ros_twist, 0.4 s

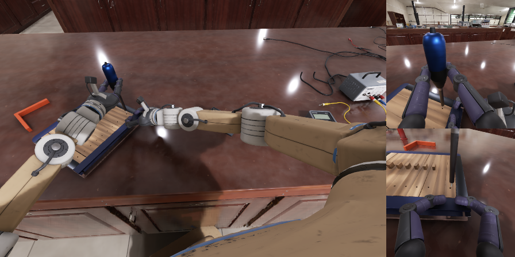R 650 -46 33, 77 49 -41, 54 -84 0, 14, tips 0 -16 130, 0 15 130. L 662 -51 186, 79 -61 -10, -61 -79 5, 23, tips 0 -6 151, 0 -45 156. Base. Head -28 50. Camera 97 -37 544, 56 -30 -77, -47 -88 0

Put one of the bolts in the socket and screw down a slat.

right_twist: {linear: {x: 0.000, y: 0.000, z: 0.000}, angular: {x: 0.00, y: 0.00, z: 0.00}}
right_gripper: {position: 0.014}
right_thumb: {thumb_x: 0.000, thumb_y: 0.000, thumb_z: 0.000}
right_index: {index_x: 0.000, index_y: 0.000, index_z: 0.000}
left_twist: {linear: {x: 0.000, y: 0.006, z: -0.006}, angular: {x: 0.00, y: 0.00, z: 0.00}}
left_gripper: {position: 0.008}
left_thumb: {thumb_x: 0.000, thumb_y: 0.000, thumb_z: 0.000}
left_index: {index_x: 0.000, index_y: 0.000, index_z: 0.000}
cmd_vel: {linear: {x: 0.000, y: 0.000}, angular: {z: 0.000}}
head: {pan: 0.00, tilt: 0.00}
